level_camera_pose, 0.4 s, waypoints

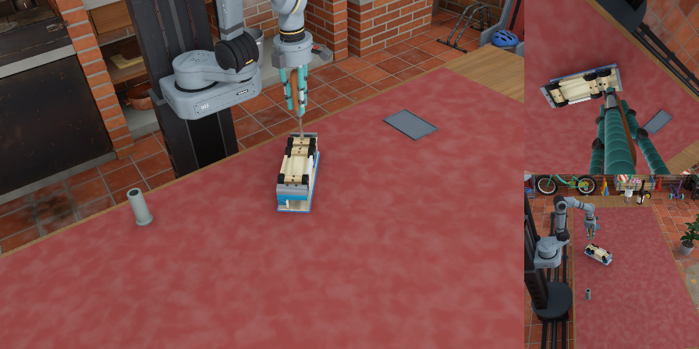R 13 708 1163, 0 100 -1, -30 1 95, 32. Base. Camera 906, -8 63 77, 99 13 0
R503677541500600499470501595032 B500500500

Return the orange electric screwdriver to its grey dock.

R502672540500600500470500596000
